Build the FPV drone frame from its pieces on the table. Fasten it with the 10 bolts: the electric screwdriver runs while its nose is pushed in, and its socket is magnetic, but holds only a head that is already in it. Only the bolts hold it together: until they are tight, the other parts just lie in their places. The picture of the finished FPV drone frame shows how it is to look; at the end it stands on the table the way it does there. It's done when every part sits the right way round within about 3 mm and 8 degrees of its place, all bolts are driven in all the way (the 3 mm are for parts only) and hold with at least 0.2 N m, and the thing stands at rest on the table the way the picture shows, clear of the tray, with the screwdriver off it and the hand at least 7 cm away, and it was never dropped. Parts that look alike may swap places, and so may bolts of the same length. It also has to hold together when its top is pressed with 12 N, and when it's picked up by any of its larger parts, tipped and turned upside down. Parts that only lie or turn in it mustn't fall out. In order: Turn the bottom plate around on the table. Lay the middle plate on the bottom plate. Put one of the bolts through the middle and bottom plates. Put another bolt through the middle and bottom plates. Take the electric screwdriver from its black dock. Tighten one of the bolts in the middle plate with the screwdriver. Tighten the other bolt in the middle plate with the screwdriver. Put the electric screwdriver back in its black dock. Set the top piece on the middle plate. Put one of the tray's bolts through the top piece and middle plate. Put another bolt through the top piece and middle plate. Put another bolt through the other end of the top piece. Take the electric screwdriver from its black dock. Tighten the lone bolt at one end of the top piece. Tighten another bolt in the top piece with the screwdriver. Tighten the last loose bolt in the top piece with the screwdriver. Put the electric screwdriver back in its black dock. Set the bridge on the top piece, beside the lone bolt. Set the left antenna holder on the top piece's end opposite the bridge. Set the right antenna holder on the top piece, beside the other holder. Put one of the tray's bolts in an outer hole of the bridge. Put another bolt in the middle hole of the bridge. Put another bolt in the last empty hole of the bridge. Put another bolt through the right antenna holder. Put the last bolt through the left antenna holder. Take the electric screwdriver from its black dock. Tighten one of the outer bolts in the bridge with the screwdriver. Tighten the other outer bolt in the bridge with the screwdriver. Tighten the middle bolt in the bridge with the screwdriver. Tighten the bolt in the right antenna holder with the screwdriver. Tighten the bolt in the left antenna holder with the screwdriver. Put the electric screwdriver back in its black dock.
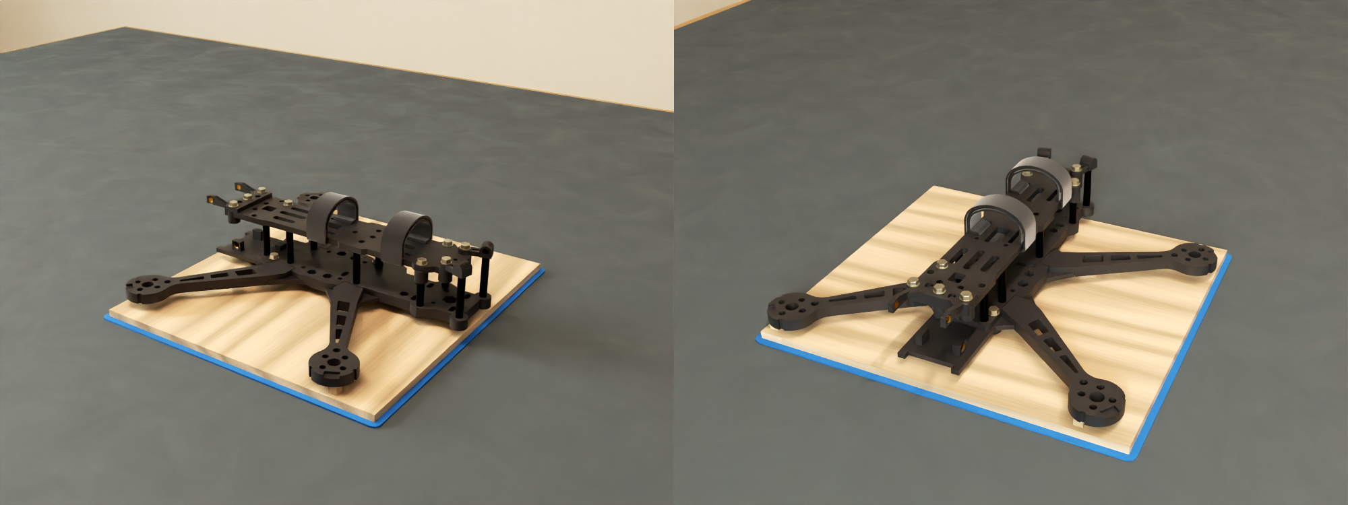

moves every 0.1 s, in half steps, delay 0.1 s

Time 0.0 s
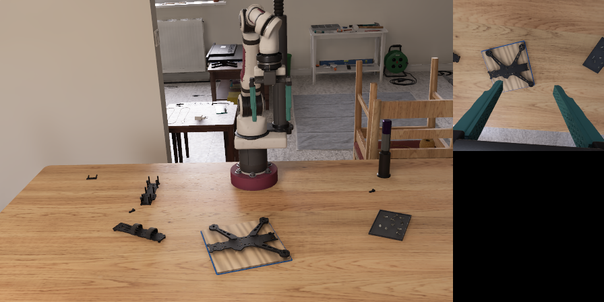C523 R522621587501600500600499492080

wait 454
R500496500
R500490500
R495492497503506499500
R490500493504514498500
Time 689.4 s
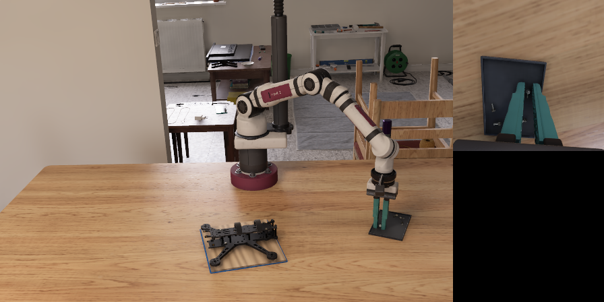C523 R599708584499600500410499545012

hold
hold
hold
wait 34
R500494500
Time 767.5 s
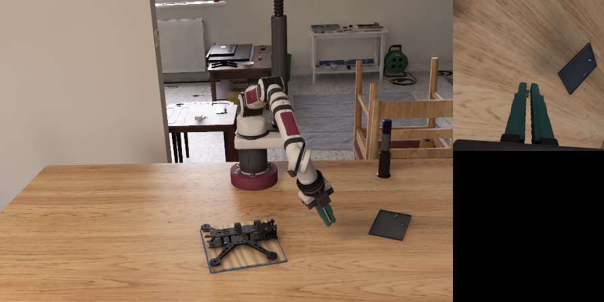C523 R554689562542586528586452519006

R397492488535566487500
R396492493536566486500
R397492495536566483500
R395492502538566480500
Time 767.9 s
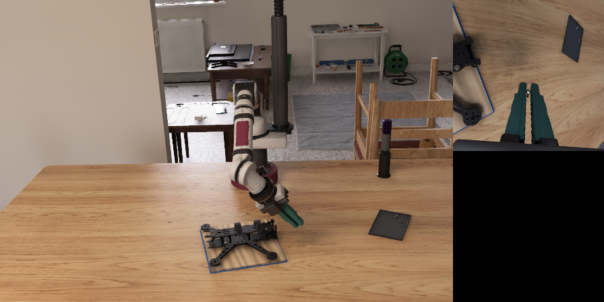C523 R532687559564574523576446464006

R396492507540566476500
R396494512541566475500
R399494517541564472500
R402492520541562468500
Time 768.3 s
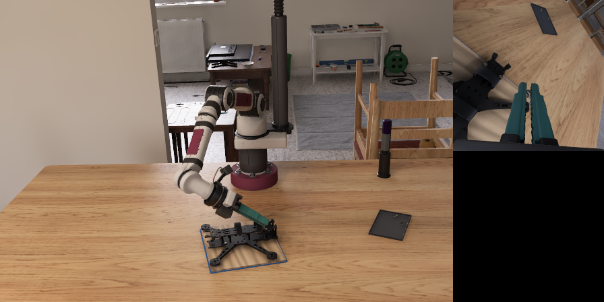C523 R509685561583556505537453420006

R404492524539560464500
R405492530539560461500
R413496533537556460500
R425502529532546464500
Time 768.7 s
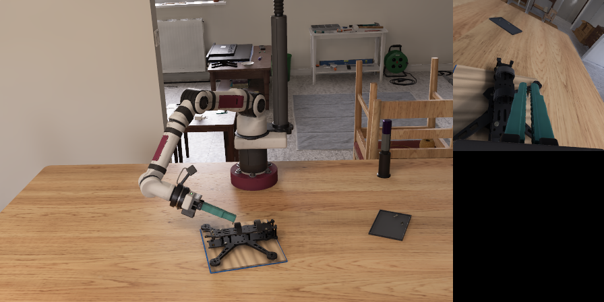C523 R488683567591533477485476404006

R443510524524536468500
R463518516516524480500
R479526510509514487500
R492528504
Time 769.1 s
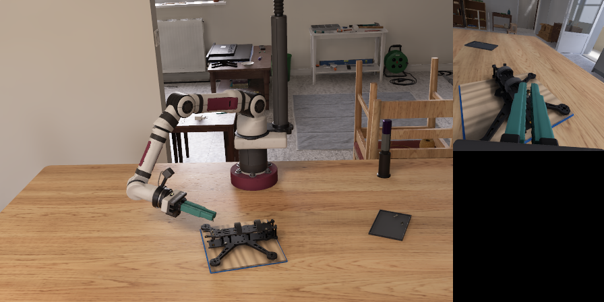C523 R478685571590520460461495408006

R497524501
R501518498
R501512498
hold
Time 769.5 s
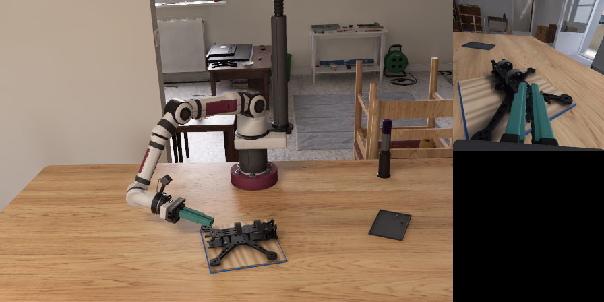C523 R477691572589518459458498409006

hold
hold
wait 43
R499502502498500499500
R501506503497500498500
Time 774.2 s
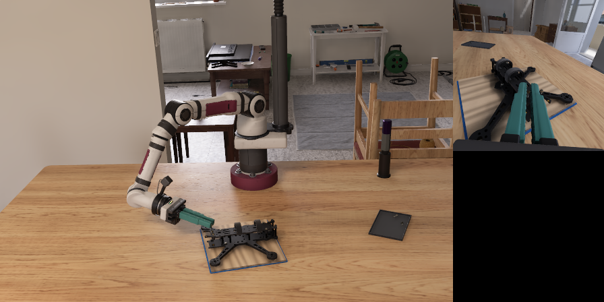C523 R476691572589518459458497409006

hold
R500506500
hold
R500504500
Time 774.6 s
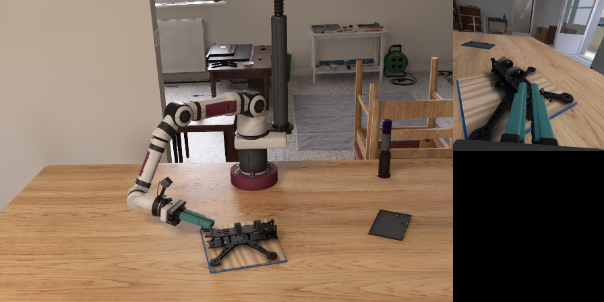C523 R476692572589517458458497409006

hold
hold
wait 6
R500502500
R500504500
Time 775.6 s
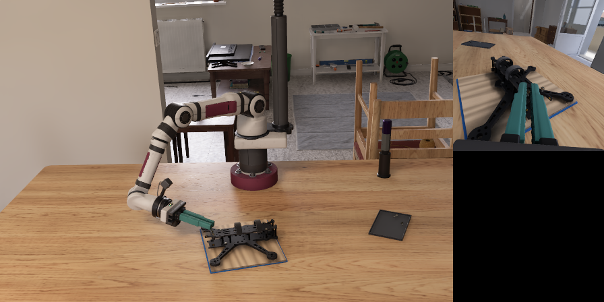C523 R476693572589517458458497409006

R500504500
R500504500500500500514
R500502500500500500504
R500498500
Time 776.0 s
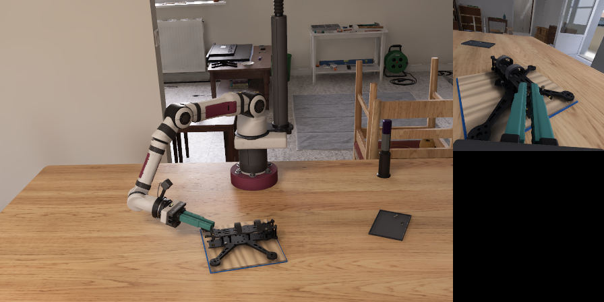C523 R476694572589517458458497409013

R500494500
R497488501
R494478501
R493476503
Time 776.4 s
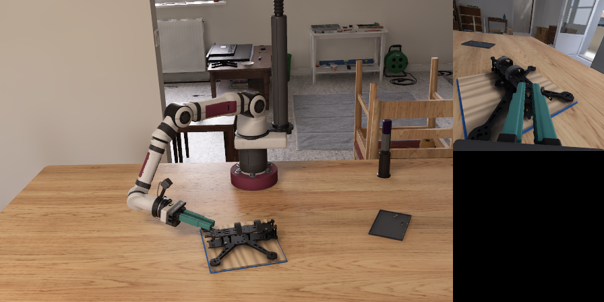C523 R476692572589517458458497409010

R495480504
R496486502
hold
hold
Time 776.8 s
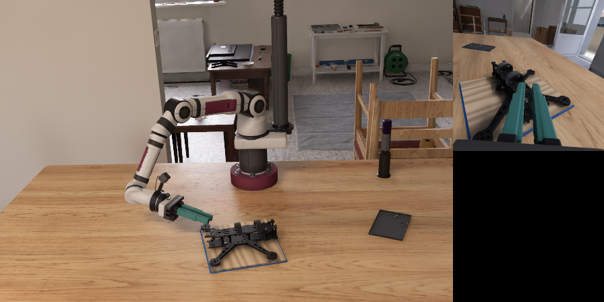C523 R475688572589517458458497409010

hold
hold
hold
hold
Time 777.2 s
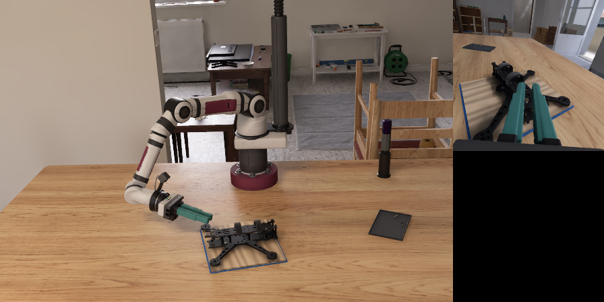C523 R475688572589517458458497409010

hold
hold
hold
hold
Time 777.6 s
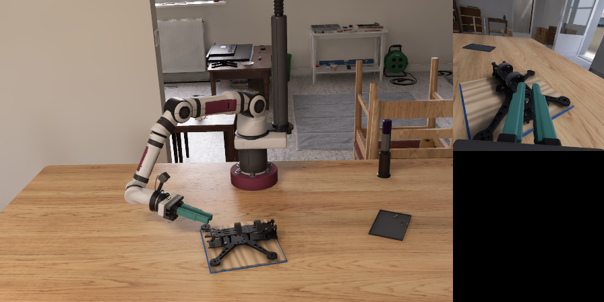C523 R475688572589517458458497409010

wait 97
R503498499
R507496497502496501500
R517492492504492505500
R534492485509484511500
R553494478515476517500
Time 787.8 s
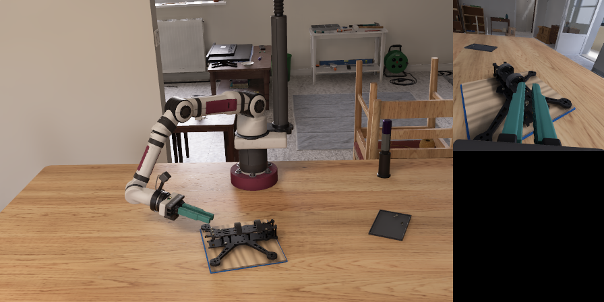C523 R477687572590519461461497408010

R572498472518470524500
R586502469520466528500
R594504472519464532500
R598506477518466534500
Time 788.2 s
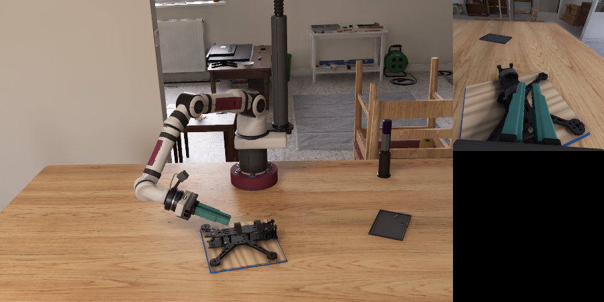C523 R491687566591537484481505402010

R600506481515470534500
R602508485514474533500
R604508488511476534500
R605506494508478534500
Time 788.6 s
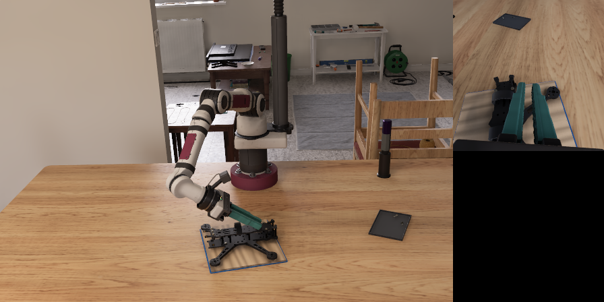C523 R516688561578562513504517401010

R605506498505478535500
R603506505504480534500
R603506509500482532500
R601506515499484531500
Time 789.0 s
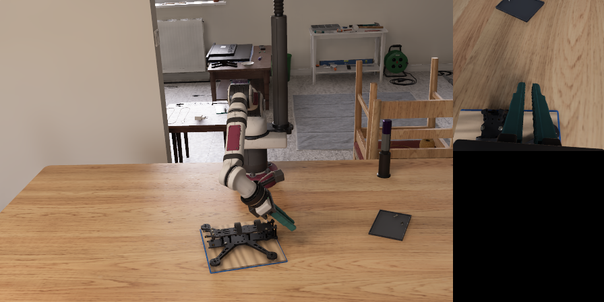C523 R535690561559577526513523404010

R599506518497486529500
R596506522494486527500
R597508527490486525500
R597508532489488524500
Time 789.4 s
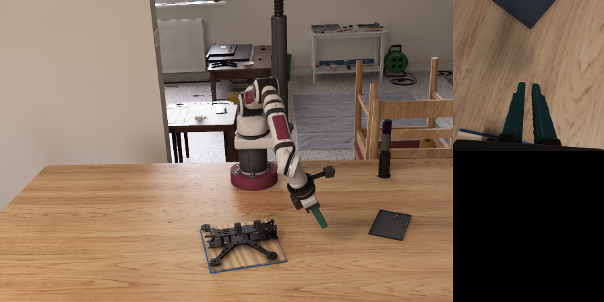C523 R559691565534589530520524405010

R596506536487488523500
R596506541487488520500
R592506546486490517500
R590506549484490516500
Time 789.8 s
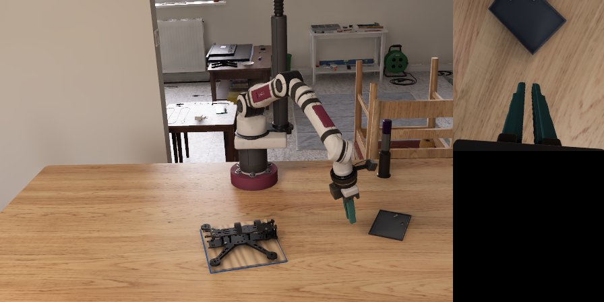C523 R580693573516596524525519405010

R587506554483490515500
R586506558482490512500
R584508562483490508500
R578510563484492506500
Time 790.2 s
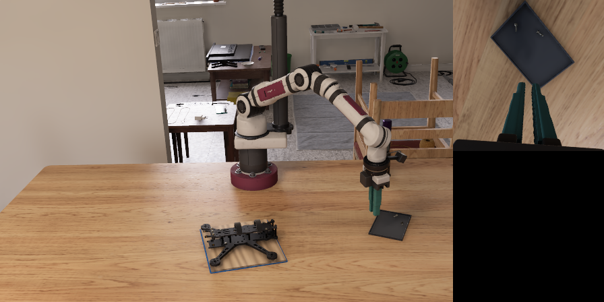C523 R596694583505599513529511405010

R567516558485494504500
R552522547489494502500
R535526534493494500500
R521524522496496499500
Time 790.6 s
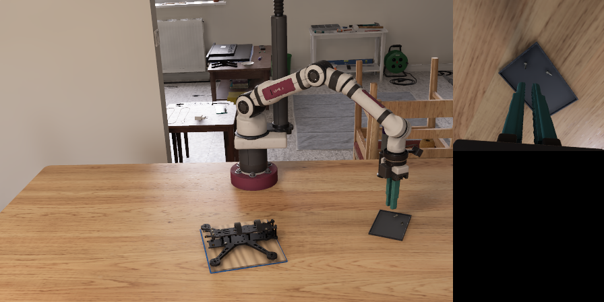C523 R611697595500600502534502406010

R510520509
R502514504
R500508500
hold
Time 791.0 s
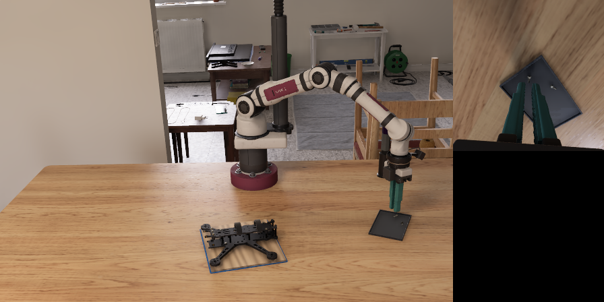C523 R614702598500600500536500407010

hold
hold
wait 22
R502506501
R502512501498502499500
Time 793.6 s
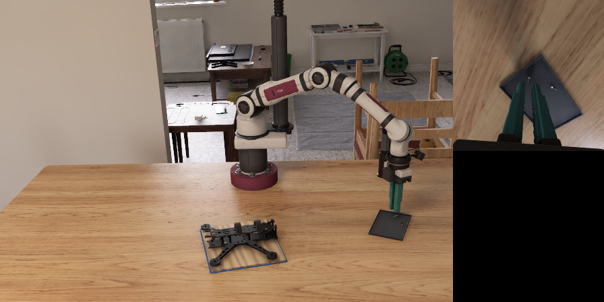C523 R614702598500600500536500407010

R504518501
R504522501500502500500
R502520501
R500516500
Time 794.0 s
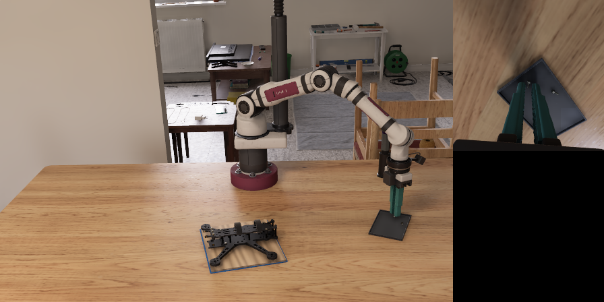C523 R615707598500600500535500406010

R500510500
R500506500500500500497
R500504500500500500507
hold
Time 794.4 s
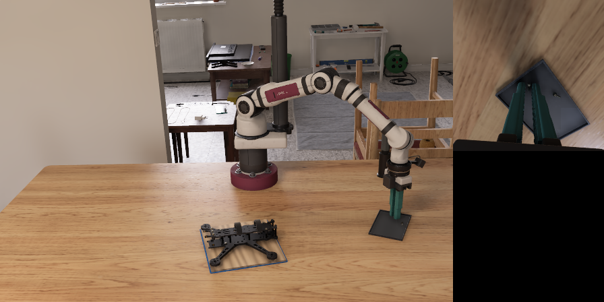C523 R615708598500600500535500406007

R500502500500500500497
hold
hold
hold
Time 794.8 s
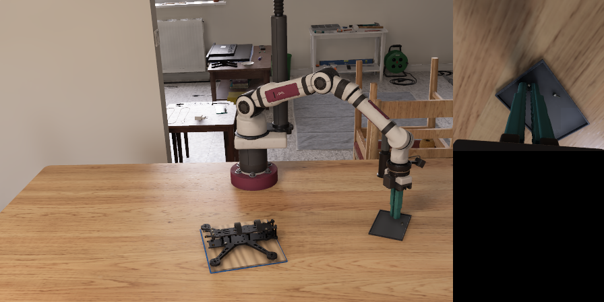C523 R615708598500600500534500406006

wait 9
R500500500
R500496500
R498492499
R496490495
R494494491
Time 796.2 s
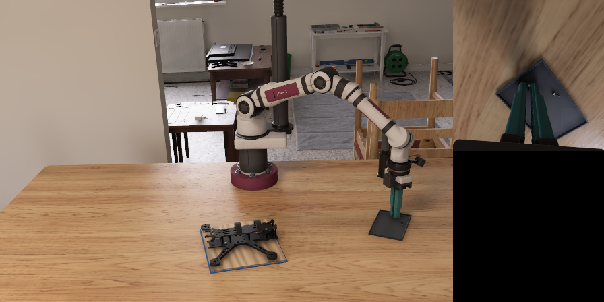C523 R614707598500600500535500406006

R495502489
R497508493
R499508497
R500506500500500500504
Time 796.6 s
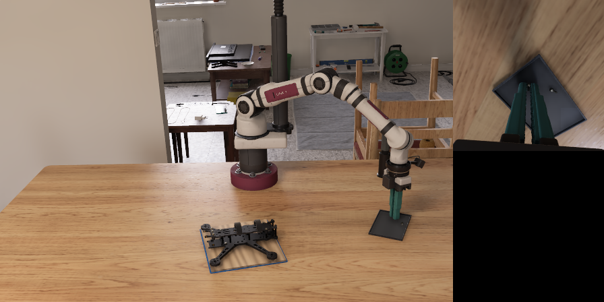C523 R614708596500600500535500406006

hold
R500498500
R498492499
R498484499
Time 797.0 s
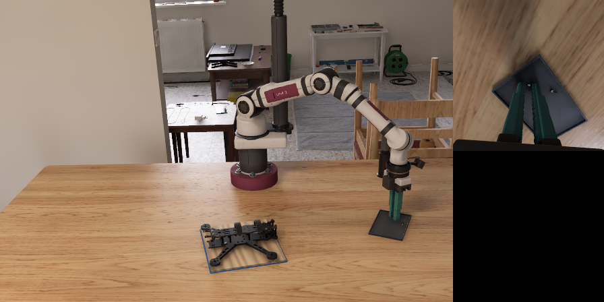C523 R613707596500600500535500406010

R498476499
R496474499
R496478499
R497488498500500500504
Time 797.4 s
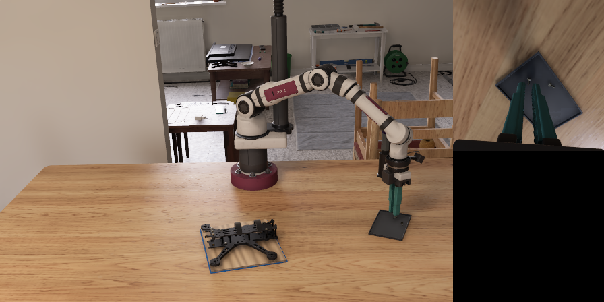C523 R613703596500600500535500406010

hold
R500498500
hold
R500500500500500500504
R500500500500500500504
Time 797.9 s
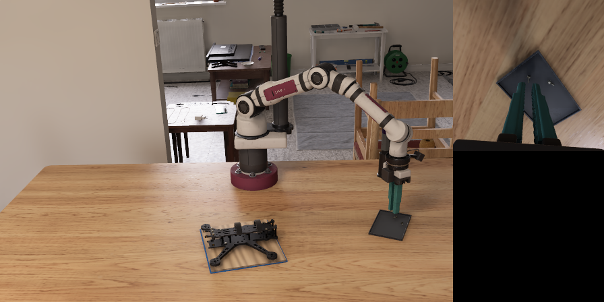C523 R613702596500600500535500406014

R500500500500500500497
hold
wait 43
R502502501
R506506502
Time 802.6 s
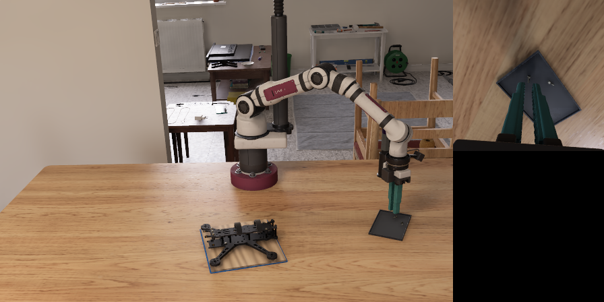C523 R613702596500600500535500406011

R511512505
R515518506
R517524507500498500500
R514520505
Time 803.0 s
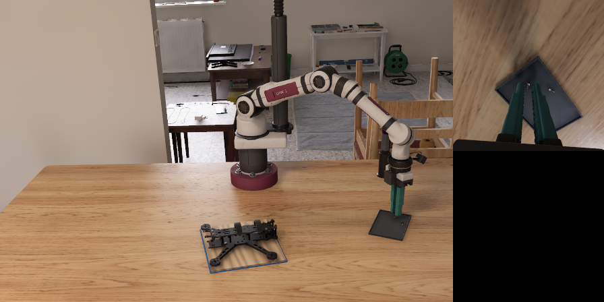C523 R615705597500600500535500406011

R506516502
R502512501
R500508500500500500489
hold
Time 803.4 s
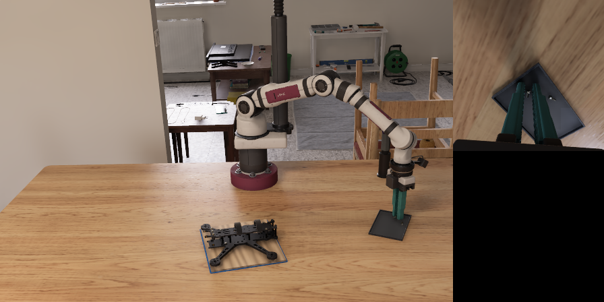C523 R617708597500600500535500406009

hold
hold
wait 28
R499498502
R499490502
